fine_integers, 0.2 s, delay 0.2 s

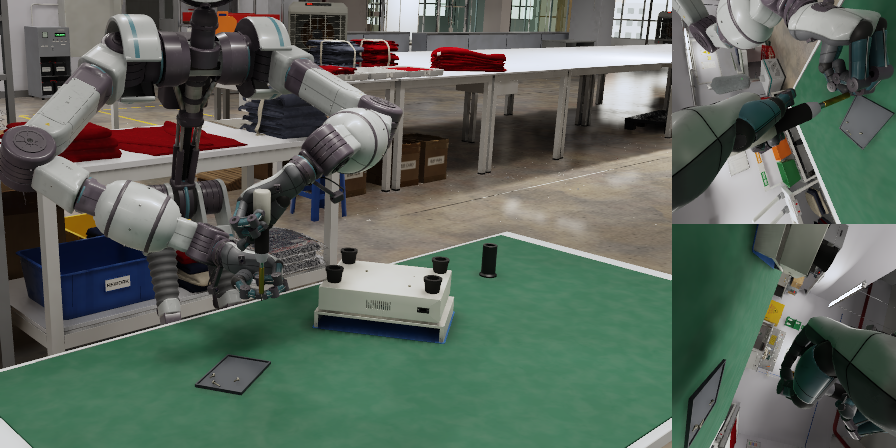R 819 -142 125, 91 -37 -17, 39 91 12, 0, tips 24 50 133, 28 65 135, 9 55 85. L 874 -190 264, 63 -56 -53, 73 66 17, 0, tips 84 -118 98, 31 -51 100, 7 -52 90. Base. Camera 2297 -790 715, -84 47 -26, 48 88 3
81861,-14195,12485,4367,16922,-1937,0,2428,4974,13337,2773,6540,13528,896,5481,8516,87424,-18982,26413,9581,19227,-3054,0,8444,-11782,9773,3097,-5100,9980,692,-5156,9009,0,0,0

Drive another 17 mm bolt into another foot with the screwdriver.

81956,-14267,12549,4375,16909,-1935,55,2483,5148,13261,2775,6336,13421,893,5436,8552,87196,-19005,26925,9644,19011,-3099,0,8287,-11827,9836,3149,-5112,9307,755,-5301,8352,13,-14,-2
